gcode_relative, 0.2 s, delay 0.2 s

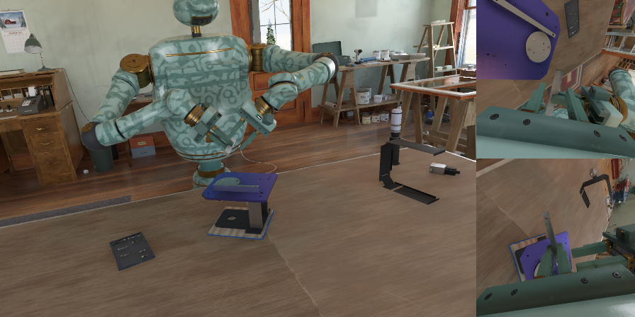R 409 2 219, 29 65 -71, 31 64 71, 8. L 456 21 241, -29 -64 -71, -30 -65 70, 39. Base. Camera 1405 -211 537, -91 22 -34, 27 96 -9

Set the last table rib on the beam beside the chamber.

T1 G91 G1 X-1.0 Y-21.6 Z8.8 A-0.9 B4.1 C-4.1 S0.0
T2 G91 G1 X-5.9 Y31.6 Z9.6 A4.3 B-2.0 C0.1 S39.1
